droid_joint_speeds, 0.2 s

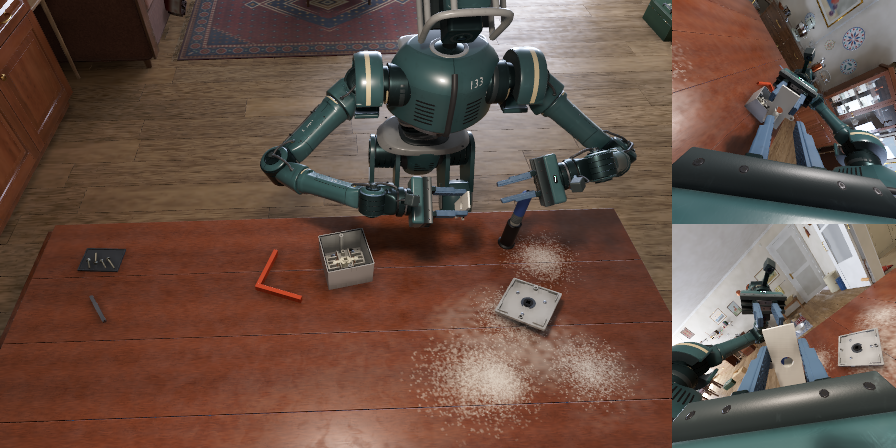R joints 55 49 -57 111 -40 38 -39, 429 -20 288, 3 100 -5, 89 -5 -45, 40. L joints 50 48 -33 113 -62 63 5, 423 76 316, 3 -95 -30, -71 -24 66, 28. Torso joints 340. Base. Camera 1177 -335 1121, -64 2 -77, 4 100 -1

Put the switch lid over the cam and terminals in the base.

[-0.48, -0.36, 0.53, -0.24, 0.73, 0.12, -0.33, 0.73, -0.04, -0.27, -0.05, 0.04, -0.15, -0.11, -0.48, 0.75, 0.000, 0.000, 0.000, 0.00]
